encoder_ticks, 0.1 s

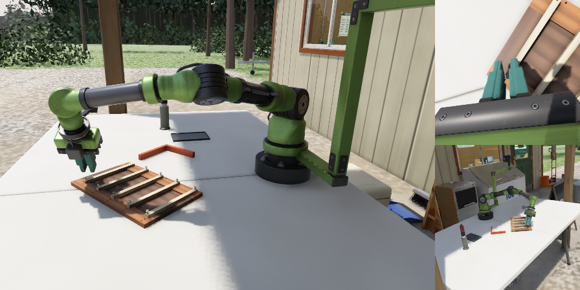R joints -35 75 -67 58 -117 -90 114, 555 -22 55, -4 -47 -88, -99 16 -4, 13. Camera 393 787 382, -22 -92 -33, -97 22 2
1653,2896,1282,2704,712,1026,3351,13

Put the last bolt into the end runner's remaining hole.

1655,2867,1262,2821,728,1101,3313,18
